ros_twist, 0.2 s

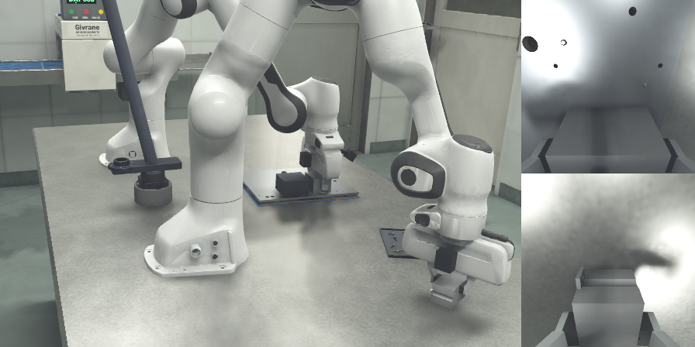R 430 -680 35, 0 0 -100, 47 -88 0, 42. L 444 -90 43, 0 0 -100, -8 -100 0, 75. Camera -304 -1487 591, 36 88 -32, 93 -37 3

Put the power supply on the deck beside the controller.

right_twist: {linear: {x: 0.000, y: 0.000, z: 0.010}, angular: {x: 0.00, y: 0.00, z: 0.00}}
right_gripper: {position: 0.032}
left_twist: {linear: {x: 0.001, y: 0.001, z: 0.009}, angular: {x: 0.00, y: 0.00, z: 0.00}}
left_gripper: {position: 0.080}
